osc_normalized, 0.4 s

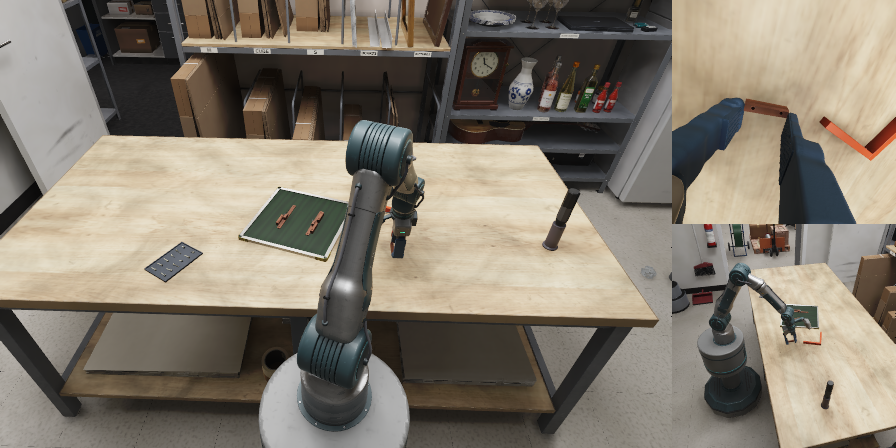R 528 -183 43, 22 0 -98, 98 -1 22, 44. Base. Camera -470 -7 926, 77 1 -63, 3 -100 1

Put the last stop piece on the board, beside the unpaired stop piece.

[0.012, 0.019, 0.043, 0.005, 0.002, 0.028, 0.18, 0.000, -0.002, 0.000]
